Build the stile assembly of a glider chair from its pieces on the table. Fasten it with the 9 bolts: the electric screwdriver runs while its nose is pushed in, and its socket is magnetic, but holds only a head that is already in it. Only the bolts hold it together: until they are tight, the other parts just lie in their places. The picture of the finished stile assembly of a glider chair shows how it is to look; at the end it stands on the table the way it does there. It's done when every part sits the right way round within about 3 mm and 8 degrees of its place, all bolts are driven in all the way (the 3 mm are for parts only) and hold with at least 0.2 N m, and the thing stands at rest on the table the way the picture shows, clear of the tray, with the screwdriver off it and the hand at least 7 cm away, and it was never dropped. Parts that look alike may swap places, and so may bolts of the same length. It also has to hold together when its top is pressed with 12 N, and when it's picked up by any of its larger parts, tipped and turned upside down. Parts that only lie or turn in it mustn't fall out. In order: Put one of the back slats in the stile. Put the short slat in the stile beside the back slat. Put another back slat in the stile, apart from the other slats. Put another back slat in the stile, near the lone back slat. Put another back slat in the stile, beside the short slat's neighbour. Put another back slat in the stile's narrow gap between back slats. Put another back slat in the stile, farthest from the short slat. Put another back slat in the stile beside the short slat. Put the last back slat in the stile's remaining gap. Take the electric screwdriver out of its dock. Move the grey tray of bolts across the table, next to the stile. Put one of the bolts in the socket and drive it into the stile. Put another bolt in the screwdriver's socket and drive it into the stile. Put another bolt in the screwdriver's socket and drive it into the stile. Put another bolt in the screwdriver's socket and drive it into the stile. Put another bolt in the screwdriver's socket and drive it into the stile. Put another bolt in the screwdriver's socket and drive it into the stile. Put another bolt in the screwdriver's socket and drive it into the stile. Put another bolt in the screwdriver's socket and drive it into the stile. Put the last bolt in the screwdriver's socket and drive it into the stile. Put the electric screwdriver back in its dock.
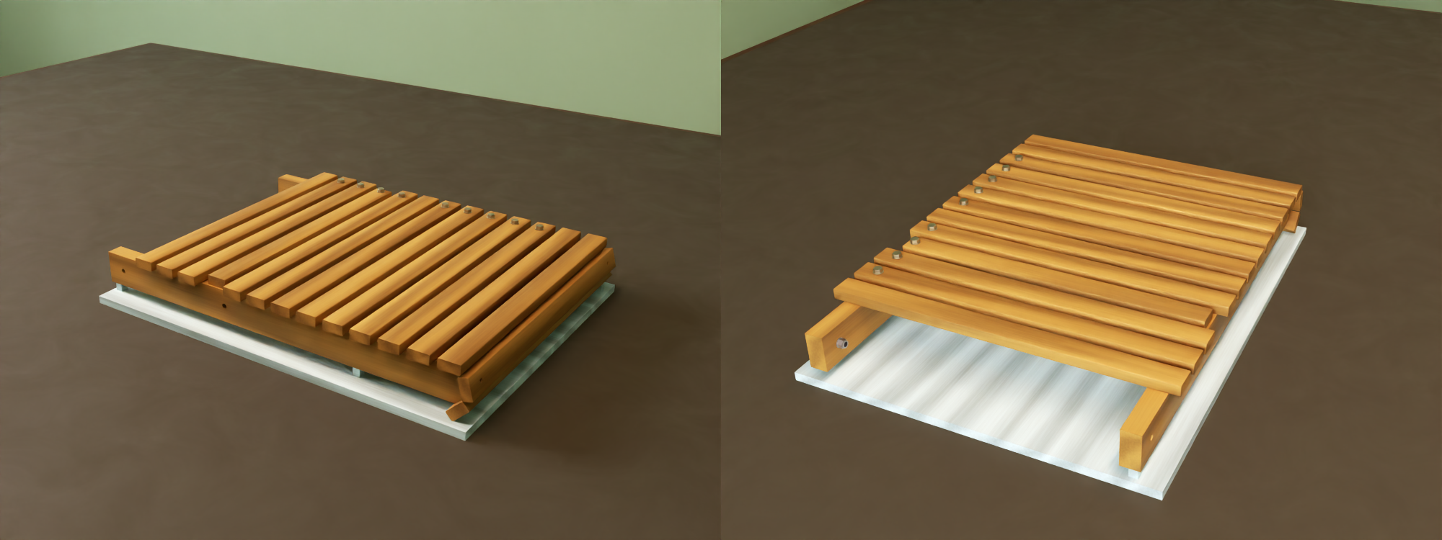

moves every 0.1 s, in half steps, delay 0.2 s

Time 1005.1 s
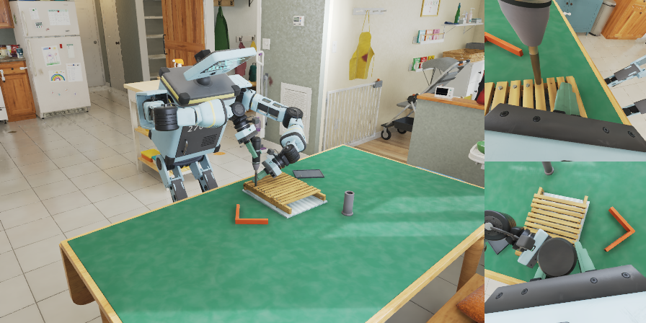C522 R515652640546586477456500410036e423602614 L510689653418553477472500596000e565637739

R498498504
R498498504
hold
hold
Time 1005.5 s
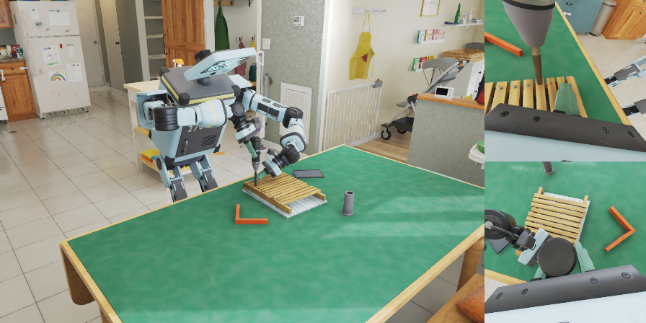C522 R515652641546586477456500410036e423602614 L510689653418553477472500596000e565637739

R500500500
hold
hold
hold
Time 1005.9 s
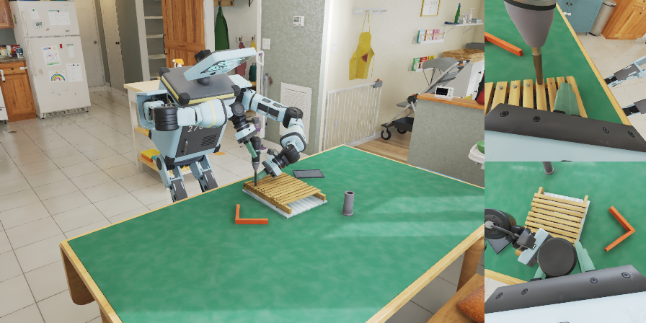C522 R515652641547586477456500410036e423602614 L510689653418553477472500596000e565637739

hold
hold
Re500536496
hold
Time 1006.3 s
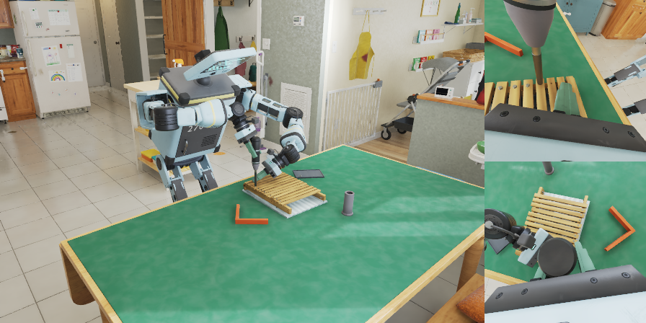C522 R515652641547585477456500410036e423602614 L510689653418553477472500596000e565637739

hold
hold
hold
hold
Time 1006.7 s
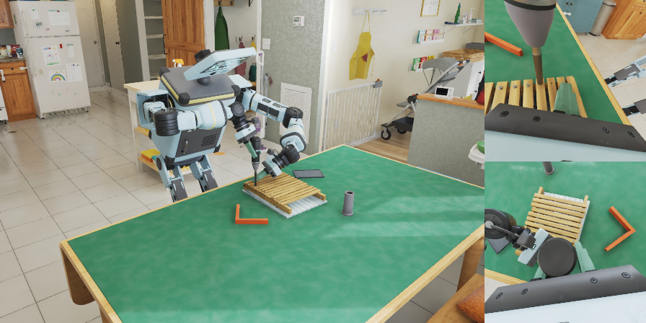C522 R515652641547586477456500410036e423606614 L510689653418553477472500596000e565637739

hold
hold
hold
hold
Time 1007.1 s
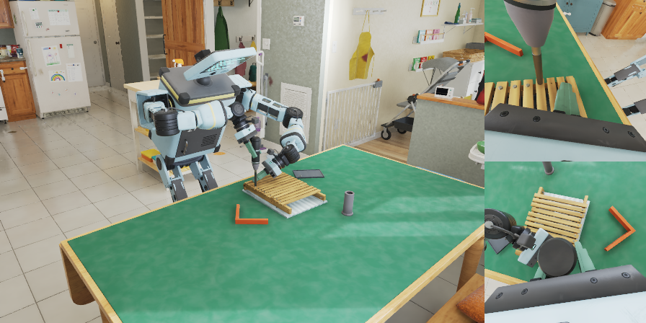C522 R515652641547585477456500410036e423606614 L510689653418553477472500596000e565637739

hold
hold
hold
R500502500
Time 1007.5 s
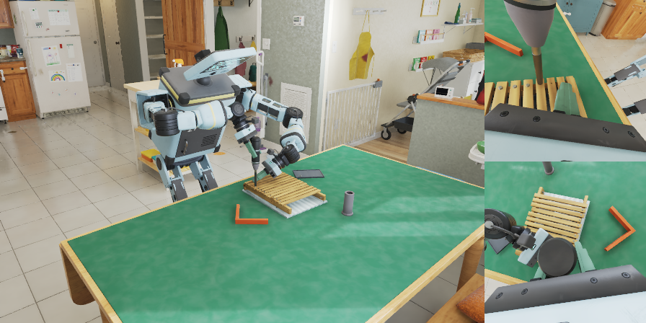C522 R515652641547585477456500410036e423606614 L510689653418553477472500596000e565637739

R500506498
R500510498
R500510498
R500510498
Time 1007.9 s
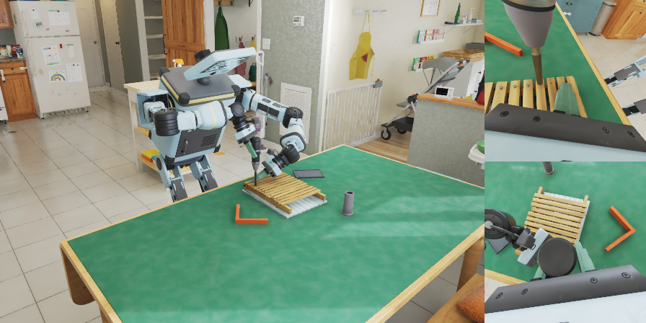C522 R515652641547585477456500410036e423606614 L510689653418553477472500596000e565637739

R500512498
R500512500
R500512500
hold
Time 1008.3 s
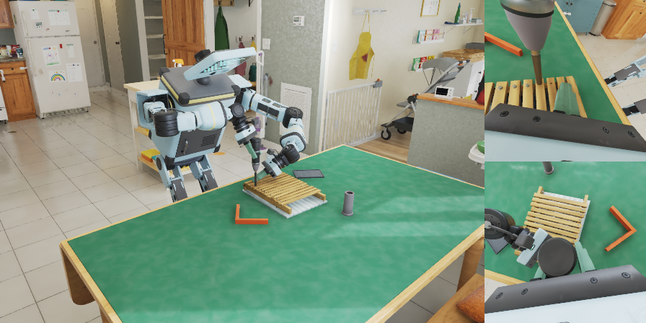C522 R515653640547585477456500410036e423607613 L510689653418553477472500596000e565637739

R502514498
hold
R500514500
R500514500
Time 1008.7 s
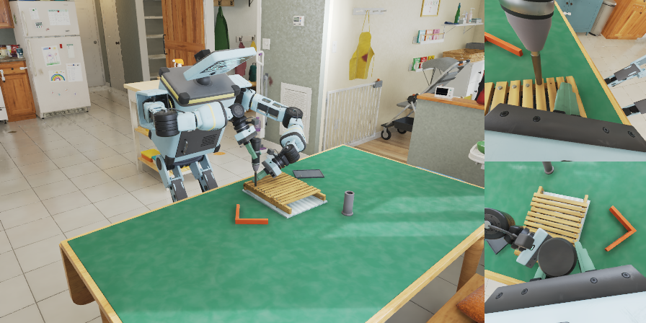C522 R515653641547585477456500410036e423607614 L510689653418553477472500596000e565637739

hold
hold
R500514498
hold
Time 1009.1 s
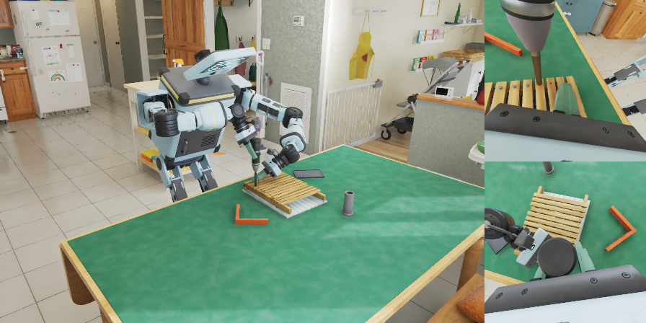C522 R515653641547585477456500410036e423607614 L510689653418553477472500596000e565637739

hold
R502514498
hold
R500514500
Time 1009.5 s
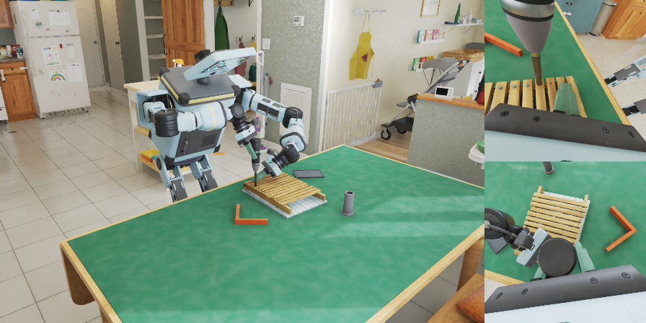C522 R515653641547585477456500410036e423607613 L510689653418553477473500596000e565637739

R500514500
hold
hold
R500514498
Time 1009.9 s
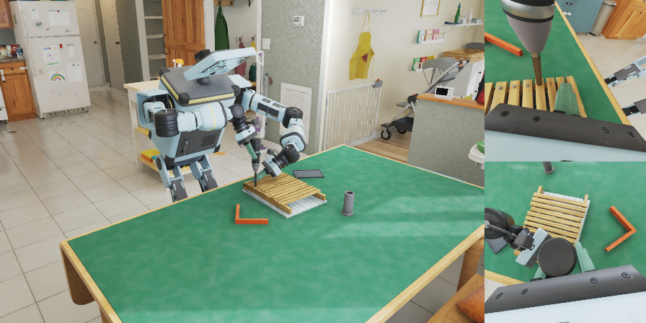C522 R515654641547585477456500410036e423607614 L510689653418553477473500596000e565637739

hold
R500514498
hold
hold
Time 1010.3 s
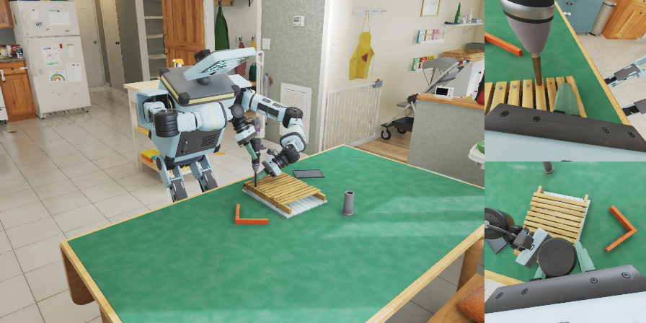C522 R515654641547585477456500410036e423607613 L510689653418553477473500596000e565637739

R502516498
hold
R500514500
hold
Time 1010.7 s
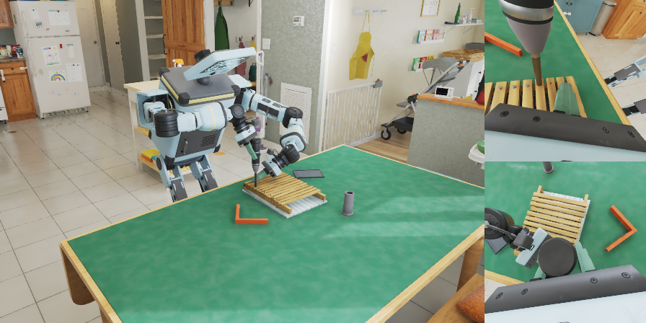C522 R515654641547585477456500410036e423607614 L510689653418553477473500596000e565637739

hold
R500514498
hold
hold
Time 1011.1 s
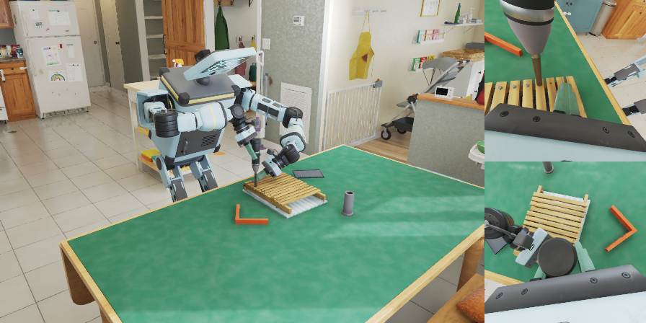C522 R515654641547585477456500410036e423608613 L510689653418553477473500596000e565637739

R502514498
hold
R500514500
R500514500
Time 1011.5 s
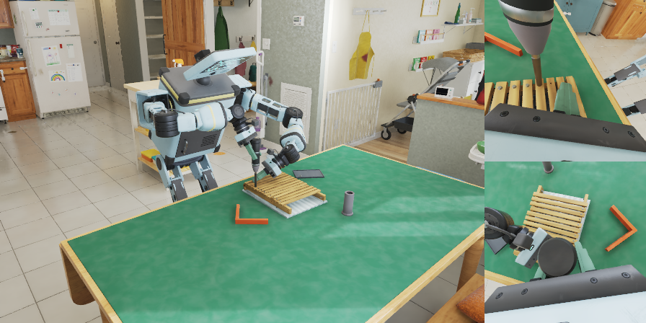C522 R515654641547585477456500410036e423608614 L510689653418553477473500596000e565637739

hold
R500516498
hold
hold
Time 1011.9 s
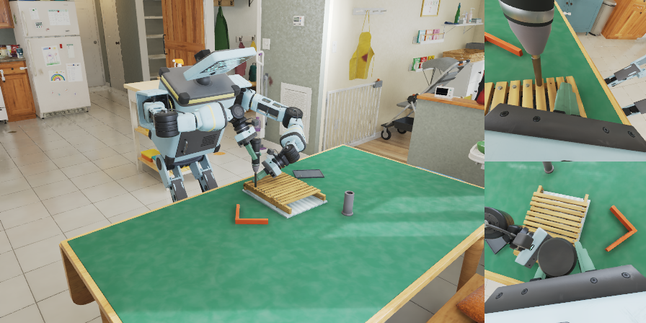C522 R515654641547585477456500410036e423608613 L510689653418553477473500596000e565637739

hold
hold
hold
hold
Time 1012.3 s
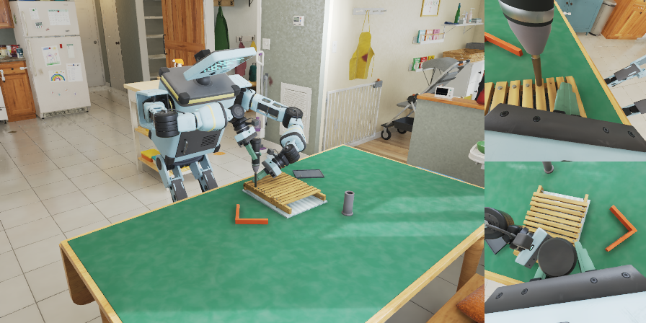C522 R515654641547585477456500410036e423608613 L510689653418553477472500596000e565637739

Re502558500
hold
hold
hold
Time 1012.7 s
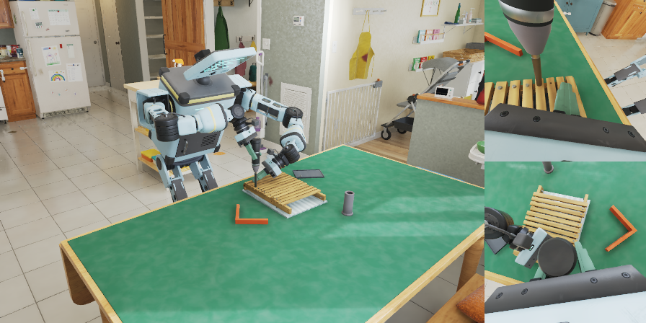C522 R515654641547585477456500410036e424612613 L510689653418553477472500596000e565637739

hold
hold
hold
hold
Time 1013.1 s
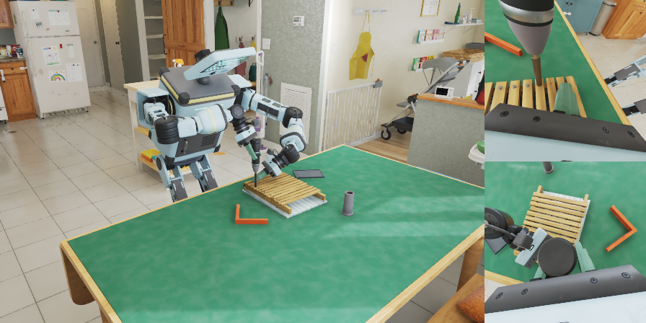C522 R515654641547585477456500410036e424614613 L510689653418553477472500596000e565637739

hold
hold
hold
hold
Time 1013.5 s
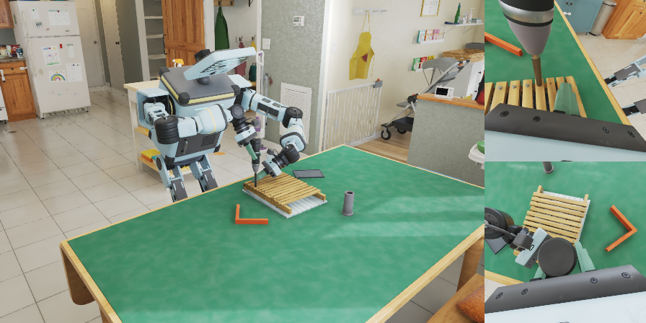C522 R515654641547585477456500410036e424614613 L510689653418553477473500596000e565637739

hold
hold
hold
hold
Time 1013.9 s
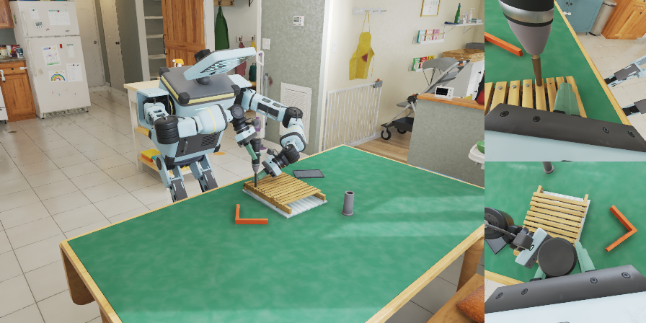C522 R515654641547585477456500410036e424614613 L510689653418553477473500596000e565637739

hold
hold
hold
hold
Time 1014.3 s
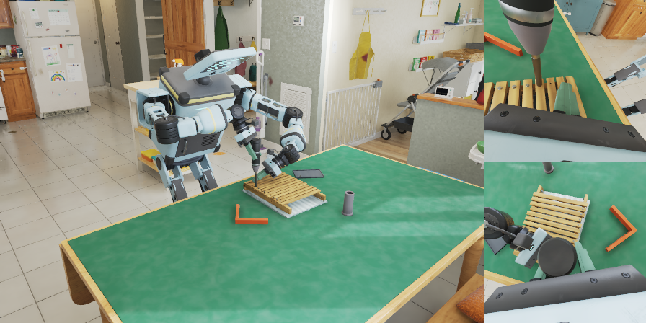C522 R515654641547585477456500410036e424614613 L510689653418553477473500596000e565637739

hold
hold
hold
hold
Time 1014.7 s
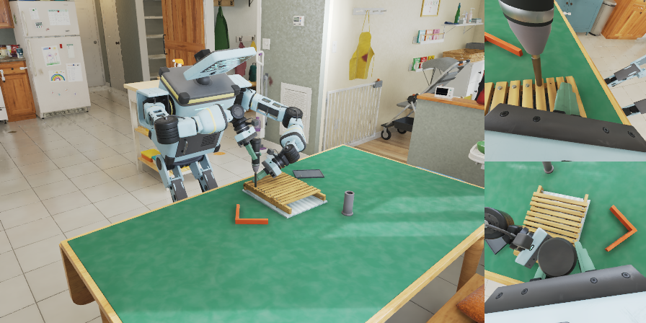C522 R515654641547585477456500410036e424614614 L510689653418553477473500596000e565637739

hold
hold
hold
hold
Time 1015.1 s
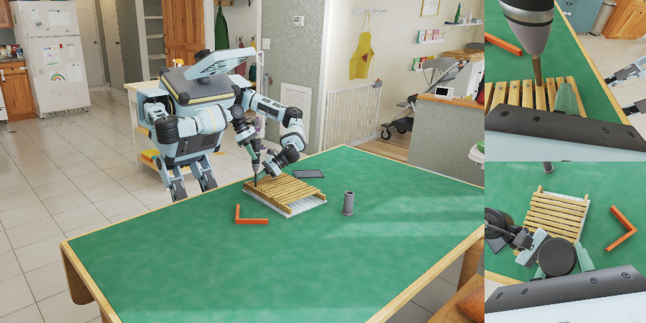C522 R515654641547585477456500410036e424614614 L510689653418553477473500596000e565637739

hold
hold
hold
hold
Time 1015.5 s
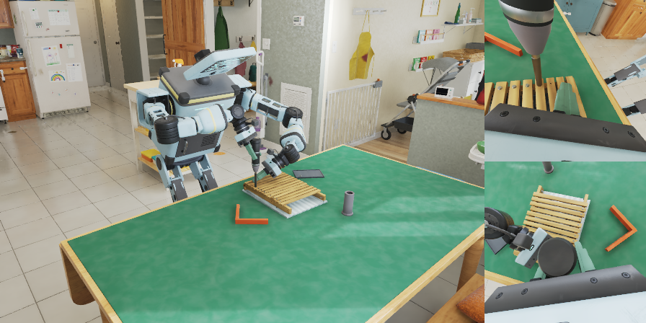C522 R515654641547585477456500410036e424614614 L510689653418553477473500596000e565637739

hold
hold
hold
hold
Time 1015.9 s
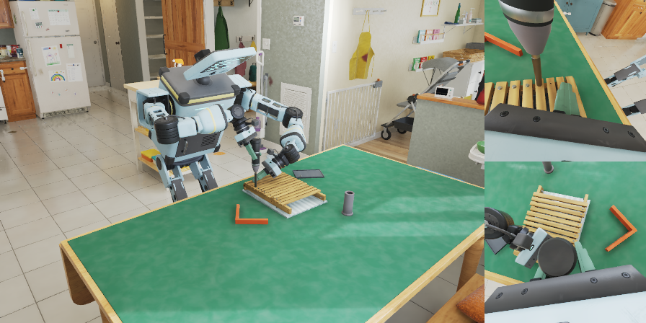C522 R515654641547585477456500410036e424614614 L510689653418553477473500596000e565637739

hold
R500512500
R500510500
R502504498
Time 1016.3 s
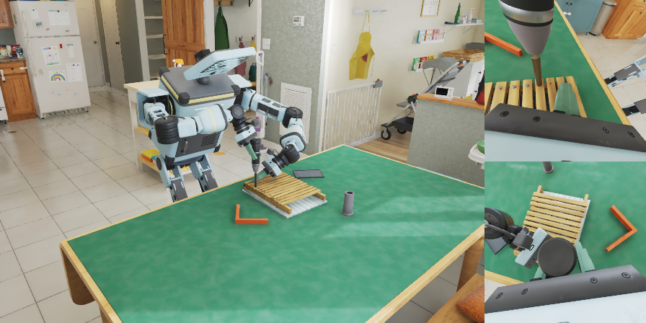C522 R515654641547585477456500410036e424614613 L510689653418553477472500596000e565637739

R502498498
R500488500
R500480500
R500462500
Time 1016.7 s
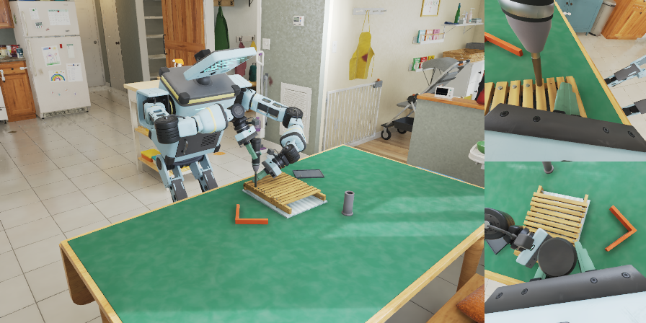C522 R515653640546586477456500410036e424613614 L510689653418553477473500596000e565637739

R500446500
R500444500 L504496502
R500448500 L508486503
R500458500 L518468505500500498500
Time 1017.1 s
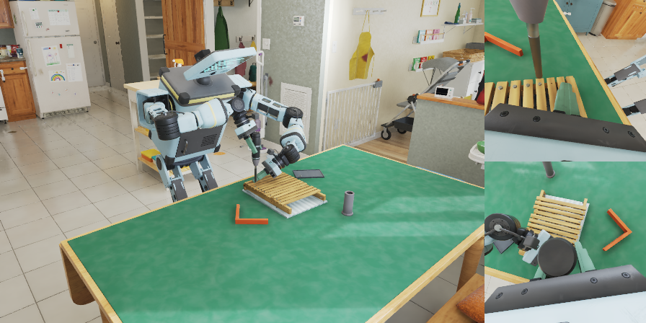C522 R515645640546586478456500410036e424610614 L510689653418553477473500596000e565637739

R500472502 L525456510502500494514
R500486502 L537452517507498486511
L544452523514494475521
L556456532521492461500
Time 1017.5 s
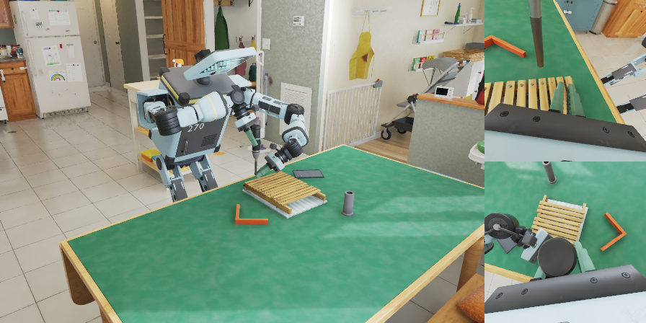C522 R515638641546586477456500410036e425605614 L514681655420556477472500596013e567633741

R498498500 L563460539526490452524
L567462543528484448500e509398517
L567464545530476448508
L563474543533460458500
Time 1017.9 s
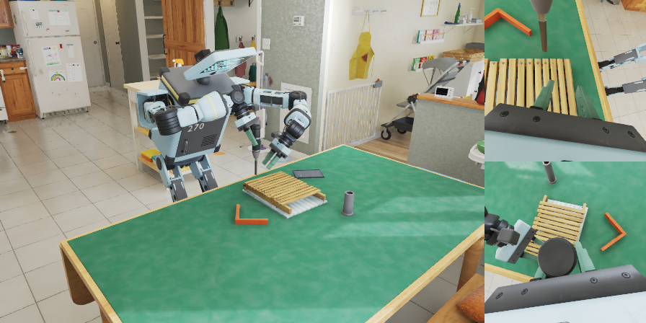C522 R515638641546586478456500410036e425605614 L529671663446583484462493592043e571610746

L555484538534444470500
L548498534534430480500
L542504527531418488500e495464512
L540506527527412490500
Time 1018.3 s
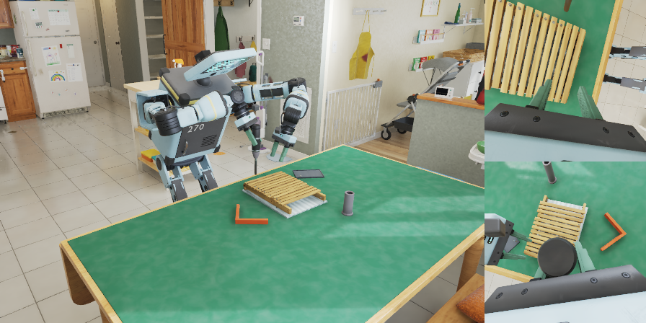C522 R515638641546586477456500410036e425605614 L541667672472596491428485568050e571597750

L538504527525410490500
L538504527523408490500
R500498500 L536508527519408491500e497476510
L536512527517408491500e503492516
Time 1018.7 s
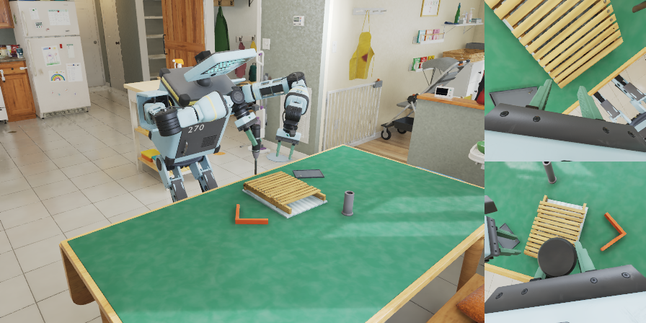C522 R515638641546586478456500410036e425606614 L549668678484599495401484505050e570592753

L538516527515406491500
L536528529513406493500e509524521
L534526523508406495500
L534532525508406497500
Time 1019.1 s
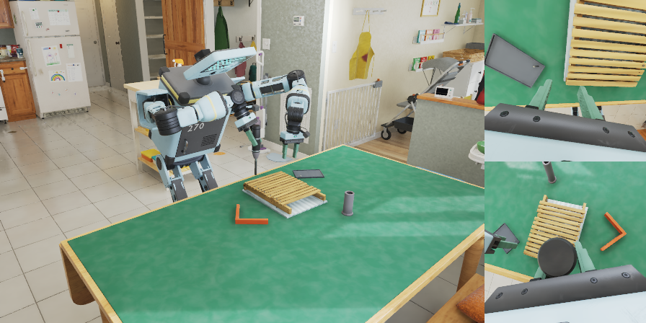C522 R515638640546586478456500410036e425605614 L556671683492600498416492446050e571591755

L536532523506406496500e510526523
L534538527506404496500
L532540526504404496500
L528540524504406496500e507532521
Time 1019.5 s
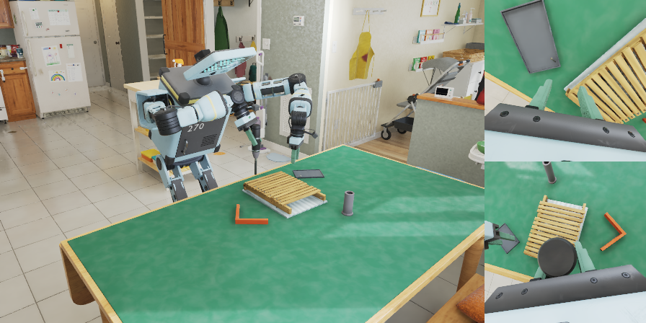C522 R515637640547585477456500410036e424604614 L565679689496600499480498402050e573597761

L530536522502408496500
L528538522502420498500
L525538516500434498500
L513544513502454498500
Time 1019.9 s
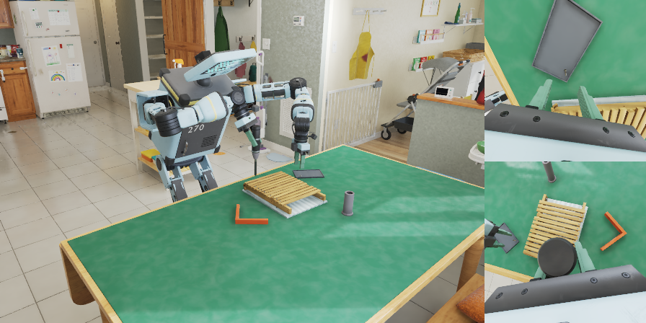C522 R515638640546586478456500410036e425606614 L570687693499600499539500408050e574602764

L508542507502474498500
L502532502e502524498
Re498494500 L500520502500498500500
L500508502e500512504
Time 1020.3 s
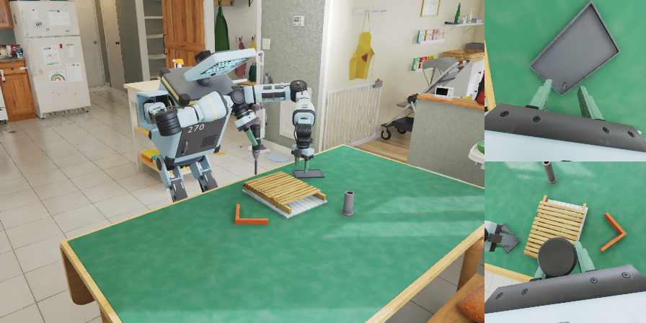C522 R515638640546586478456500410036e425606614 L573696695500600500564500423050e574607765

hold
hold
hold
hold
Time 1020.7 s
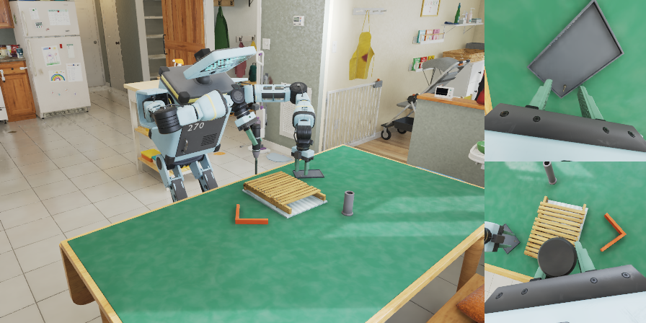C522 R515638641546586478456500410036e424604614 L573698696500600500564500423050e574609765

L500500500
hold
hold
hold
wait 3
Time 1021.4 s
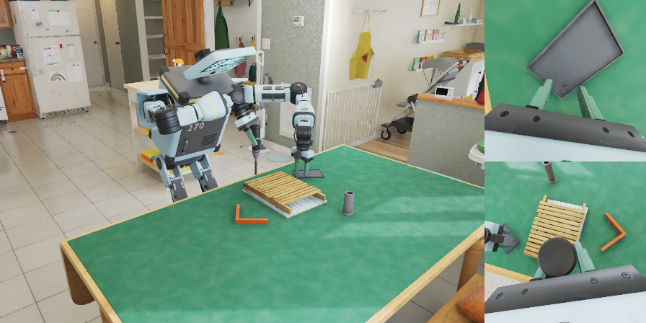C522 R515638640546586477456500410036e424604614 L573698696500600500564500423050e574609765

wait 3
L500500500500500500460
L502502500500504500500
L504504500500506498500
L502504500
L500504502500502500500
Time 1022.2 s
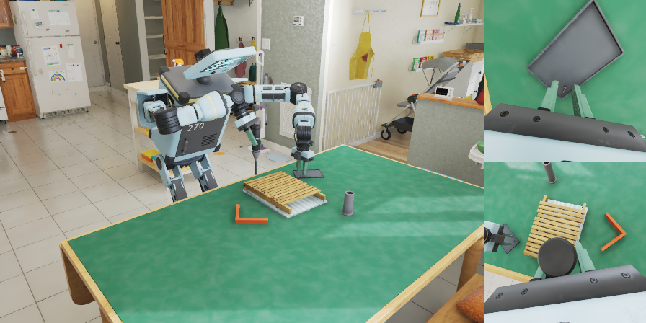C522 R515638641546586477456500410036e424604614 L574698696500600500563500422020e574609765

L500504502
L500504500
L500504500
L500504500
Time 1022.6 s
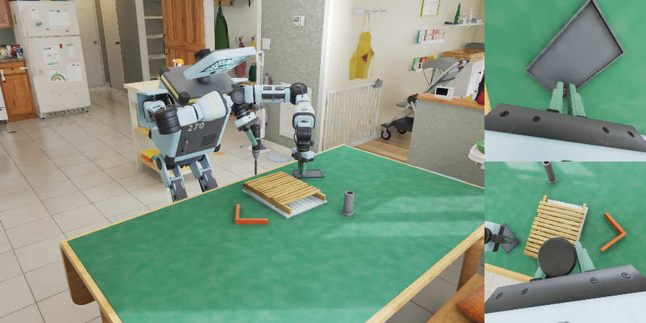C522 R515638641546586478456500410036e424604614 L574699696500600500562500421010e574609765

L500504500
L500506500
L500506500
L500504500
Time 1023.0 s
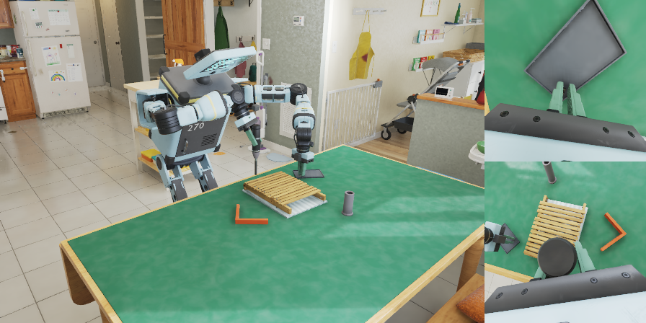C522 R515638641546586477456500410036e424604614 L574700696500600500562500421010e574610764

L500504500
hold
L500504500
L498506500
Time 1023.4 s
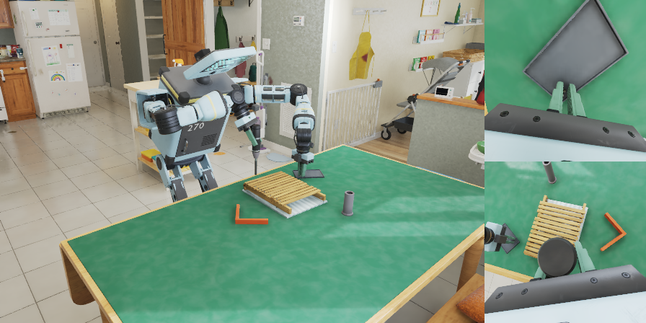C522 R515638641546586477456500410036e424604614 L574701696500600500562500421010e574610764

L498506500
L500500500
hold
hold
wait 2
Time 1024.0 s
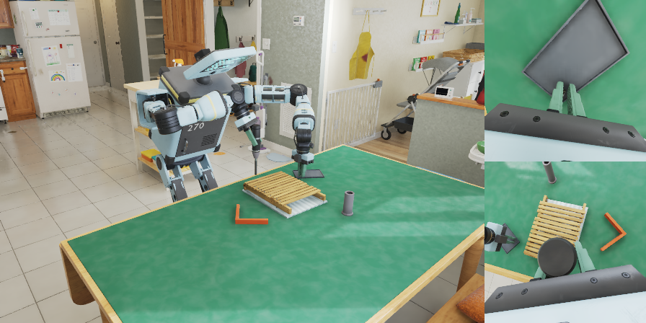C522 R515638641546586477456500410036e424604614 L574701695500600500562500421010e574611764

hold
L498500502500500500490
hold
L500500500
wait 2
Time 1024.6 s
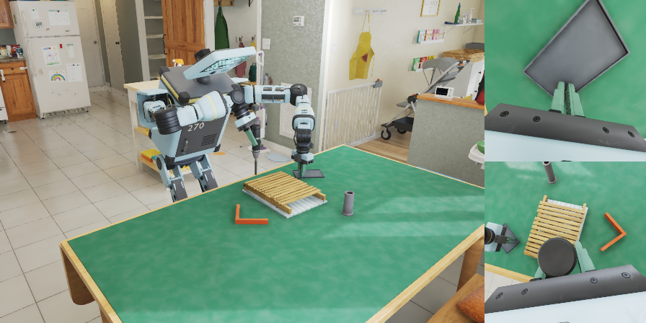C522 R515638641546586477456500410036e424604614 L574701696500600500562500421006e574611764

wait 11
L502500504
L503500508
L505498512
L507498517
L505498514
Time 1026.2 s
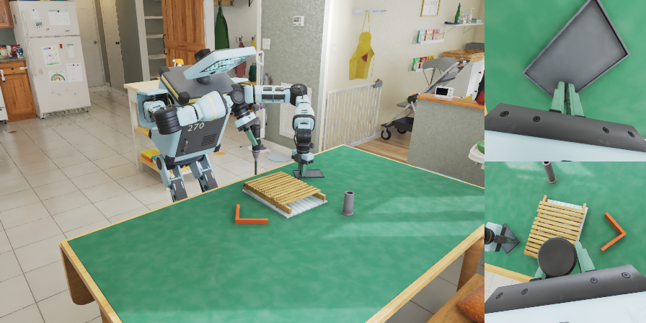C522 R515638640546586478456500410036e424604614 L574701697500600500562500421006e574611766

L503500508500500500507
hold
L500500500500500500514
L500498500500500500503
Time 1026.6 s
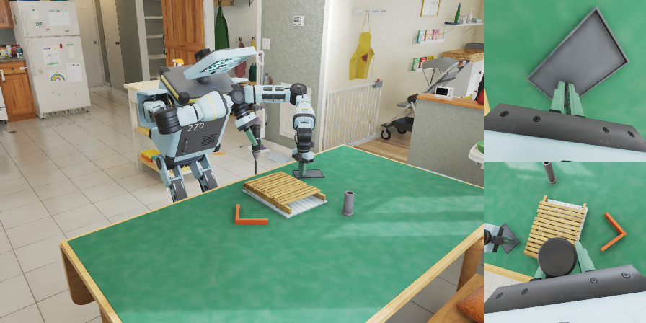C522 R515638641546586477456500410036e424604614 L575701699500600500562500421006e575611768

hold
hold
hold
L500496500
